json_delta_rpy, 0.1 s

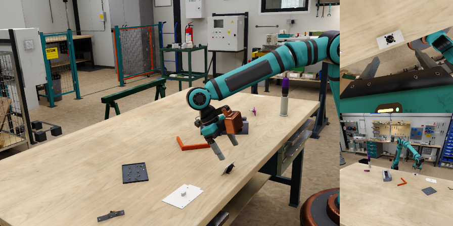R 542 395 855, -50 -6 -86, -18 -97 17, 97. Base. Camera 205 1479 1361, 45 -84 -30, -89 -46 -5

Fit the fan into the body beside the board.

{"arm": {"position": {"x": 2.3, "y": 0.7, "z": -7.4}, "rotation": {"roll": 2.3, "pitch": 1.5, "yaw": -0.3}}}
